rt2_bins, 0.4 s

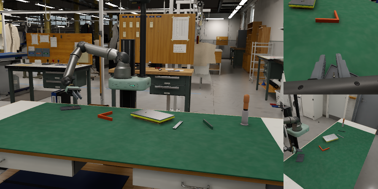R 366 -246 83, 49 74 -46, 87 -47 16, 22. Base. Camera 2292 728 532, -95 -24 -20, -24 97 1

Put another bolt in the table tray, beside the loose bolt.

0 127 109 107 152 146 115 204 128 128 128
